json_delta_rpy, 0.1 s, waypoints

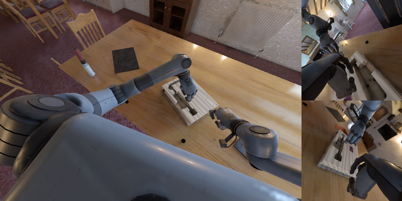R 378 -234 126, 16 -15 -98, 85 52 6, 1, tips 17 34 107, 25 59 109, 6 44 75, -13 40 67. L 481 -66 104, 11 -19 -97, 67 74 -7, 1, tips 17 -33 108, 25 -58 109, 6 -44 75, -13 -40 67. Base. Head 21 62. Camera 110 22 648, 44 17 -88, 36 -93 0

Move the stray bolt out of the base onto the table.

{"right": {"position": {"x": 0.7, "y": 0.5, "z": 0.0}, "rotation": {"roll": 0.0, "pitch": 0.1, "yaw": 0.1}, "thumb": {"thumb_x": 0.1, "thumb_y": 0.1, "thumb_z": 0.0}, "index": {"index_x": 0.3, "index_y": -0.7, "index_z": 0.0}, "middle": {"middle_x": 0.0, "middle_y": 0.2, "middle_z": -0.8}, "ring": {"ring_x": -0.2, "ring_y": 0.8, "ring_z": -0.3}}, "left": {"position": {"x": 0.3, "y": -2.4, "z": -9.3}, "rotation": {"roll": 0.1, "pitch": -0.4, "yaw": -0.1}, "thumb": {"thumb_x": -0.1, "thumb_y": -0.1, "thumb_z": 0.0}, "index": {"index_x": 0.3, "index_y": -0.5, "index_z": -0.1}, "middle": {"middle_x": 0.0, "middle_y": 0.0, "middle_z": 0.1}, "ring": {"ring_x": -0.1, "ring_y": 0.0, "ring_z": 0.1}}, "base": {"forward": -0.1, "left": 0.0, "turn_left": 0.0}}
